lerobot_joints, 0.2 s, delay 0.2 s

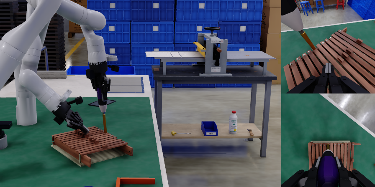R joints 24 36 -35 80 26 67 -28, 456 30 221, 10 1 -99, 57 -82 5, 34. L joints 59 43 -20 123 -87 -56 30, 380 -18 86, 71 0 -70, -9 -99 -9, 0. Camera 585 -1731 669, 2 97 -24, 100 -2 0
{"right_j1.pos": 23.9, "right_j2.pos": 35.8, "right_j3.pos": -35.3, "right_j4.pos": 79.9, "right_j5.pos": 26.1, "right_j6.pos": 67.3, "right_j7.pos": -27.6, "right_grip.pos": 39, "left_j1.pos": 59.3, "left_j2.pos": 43.1, "left_j3.pos": -20.2, "left_j4.pos": 122.8, "left_j5.pos": -86.8, "left_j6.pos": -56.4, "left_j7.pos": 30.0, "left_grip.pos": 0}

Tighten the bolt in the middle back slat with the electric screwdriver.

{"right_j1.pos": 23.8, "right_j2.pos": 35.9, "right_j3.pos": -35.3, "right_j4.pos": 80.3, "right_j5.pos": 26.3, "right_j6.pos": 66.7, "right_j7.pos": -27.8, "right_grip.pos": 28, "left_j1.pos": 59.1, "left_j2.pos": 43.7, "left_j3.pos": -20.2, "left_j4.pos": 122.6, "left_j5.pos": -86.5, "left_j6.pos": -56.1, "left_j7.pos": 30.0, "left_grip.pos": 0}
